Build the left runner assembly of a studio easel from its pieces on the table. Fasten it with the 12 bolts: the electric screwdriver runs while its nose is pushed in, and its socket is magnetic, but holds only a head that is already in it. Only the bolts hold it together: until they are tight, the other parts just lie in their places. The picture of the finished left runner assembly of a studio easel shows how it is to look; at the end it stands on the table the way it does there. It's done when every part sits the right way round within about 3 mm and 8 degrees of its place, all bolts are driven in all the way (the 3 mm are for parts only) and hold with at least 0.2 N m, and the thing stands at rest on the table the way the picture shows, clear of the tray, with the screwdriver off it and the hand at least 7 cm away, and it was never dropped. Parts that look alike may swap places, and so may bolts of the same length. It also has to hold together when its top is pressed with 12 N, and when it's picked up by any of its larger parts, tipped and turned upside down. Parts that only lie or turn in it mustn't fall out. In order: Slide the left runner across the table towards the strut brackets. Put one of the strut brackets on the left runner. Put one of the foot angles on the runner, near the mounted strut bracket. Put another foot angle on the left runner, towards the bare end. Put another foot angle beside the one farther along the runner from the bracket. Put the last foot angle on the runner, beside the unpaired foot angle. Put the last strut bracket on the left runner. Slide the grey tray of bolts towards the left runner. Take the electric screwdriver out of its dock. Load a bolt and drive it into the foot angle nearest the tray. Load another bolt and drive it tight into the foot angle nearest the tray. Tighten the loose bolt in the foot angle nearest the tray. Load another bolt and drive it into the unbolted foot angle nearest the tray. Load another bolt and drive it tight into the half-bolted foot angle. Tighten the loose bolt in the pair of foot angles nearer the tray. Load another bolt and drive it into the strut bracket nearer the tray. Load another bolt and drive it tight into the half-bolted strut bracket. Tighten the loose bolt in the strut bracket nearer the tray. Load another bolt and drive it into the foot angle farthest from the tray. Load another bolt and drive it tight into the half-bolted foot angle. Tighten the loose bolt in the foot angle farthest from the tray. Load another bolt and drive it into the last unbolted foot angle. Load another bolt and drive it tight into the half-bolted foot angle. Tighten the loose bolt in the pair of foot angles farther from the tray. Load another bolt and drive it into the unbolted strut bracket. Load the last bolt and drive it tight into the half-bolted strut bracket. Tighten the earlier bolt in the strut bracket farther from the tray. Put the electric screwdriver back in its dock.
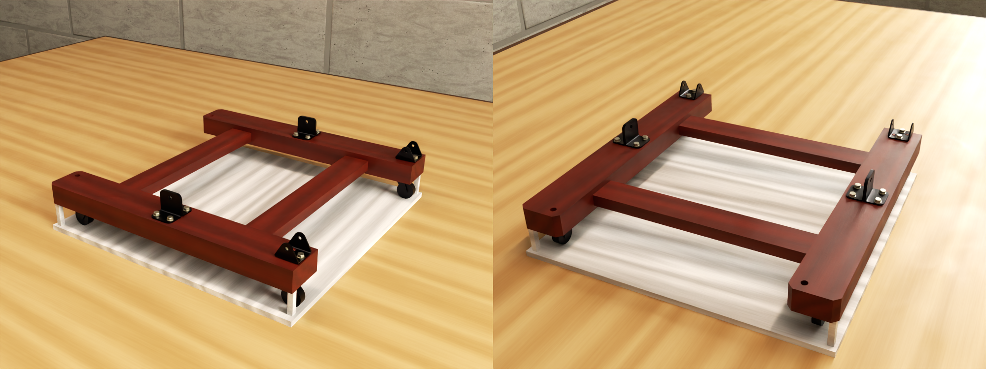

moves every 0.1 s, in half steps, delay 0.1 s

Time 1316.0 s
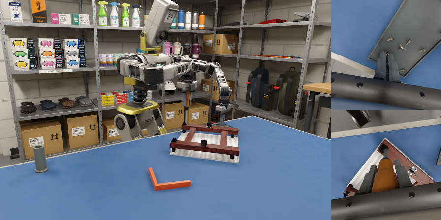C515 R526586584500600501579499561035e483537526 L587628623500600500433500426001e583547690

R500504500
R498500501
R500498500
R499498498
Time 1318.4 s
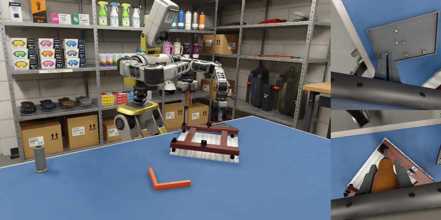C515 R526586584500600501579499561035e483537526 L581619619499600500510500400001e583545689

L481492482500414500500
L483492483500412500500e501500483
L483494483500412500500
L483494483500412500500
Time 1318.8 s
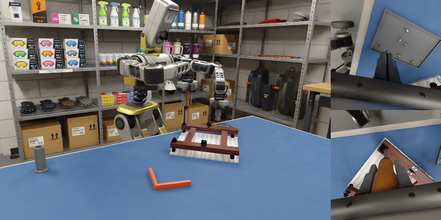C515 R526586584500600501579499561035e483537526 L578617614500600500569500428001e584546685

L483492483500414500500
L483492483501414502500
L483494486504414502500
L481492485510414502500e501502467
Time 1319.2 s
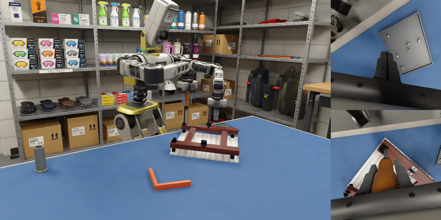C515 R526586584500600501579499561035e483537526 L574615611499600501599501486001e583548682

L480492486517416504500
L480492489525420510500
L476492491530424516500
R500496500 L476492491534428524500
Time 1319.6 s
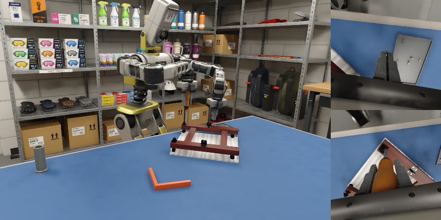C515 R526586584500600501579499561035e483537526 L569614608490599514588502547001e583550673

R498492501 L475490490533432529500
R497484500 L472490490530434535500e493512471
R497476500 L473488487526436539500
R505468503 L476488484521436543500
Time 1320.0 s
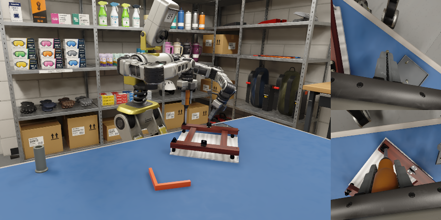C515 R526583584500600501579500561035e483536526 L563611606457587524552502586001e582553664

R514462507 L473488481515434545500
R528460510 L476488479508434546500
R547462515 L478486474501434547500
R567468519 L479486473495434546500
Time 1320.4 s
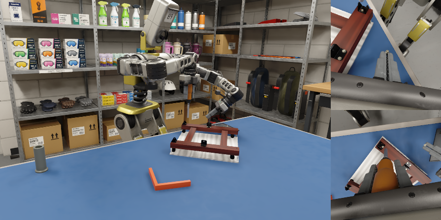C515 R530575586500600501579500561035e486532528 L558608601423564501503502600001e580559667

R579472524 L483486472490436546500e485534571
R579474527 L489486472487440543500
R573476526 L492486475485444537500
R557482519 L493488482487456527500
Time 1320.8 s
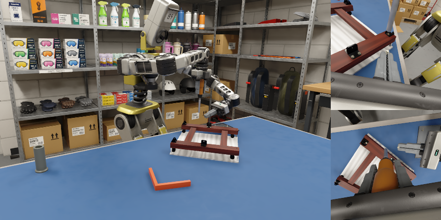C515 R547570591499600501579500561035e497528538 L554605595416534458456501590001e577567682

R536488511 L496492490492472518500
R518494505 L498496494495486510500
hold
hold
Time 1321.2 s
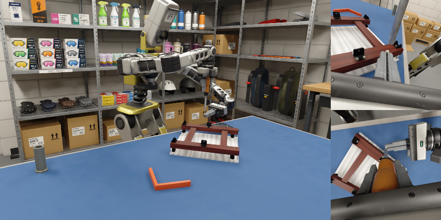C515 R554568593500600501579500561035e502526544 L554604593422521441440499580001e573572690

hold
hold
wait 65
R500504500
R500510497
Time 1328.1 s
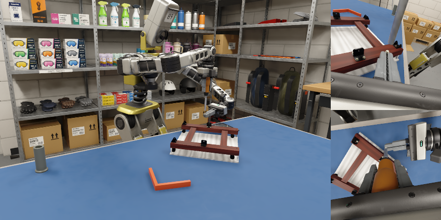C515 R554568593500600501579500561035e502526544 L554604593422522441440500580001e573572691

R500516497
R500516497
R499514498
R499510498
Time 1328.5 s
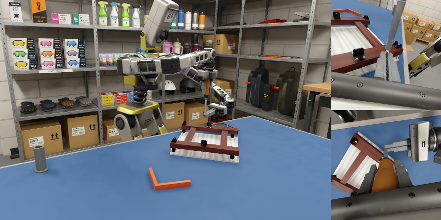C515 R554571593500600501579500561035e502527544 L554604593422522441440500580001e573572691

R499506498
R498504501 L500498500
R498504501
R498506501
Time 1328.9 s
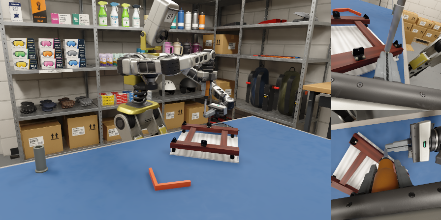C515 R554573593500600501579500561035e502528543 L554604593422522441440500580001e573572691

hold
R500506500
R500506500
R500508500
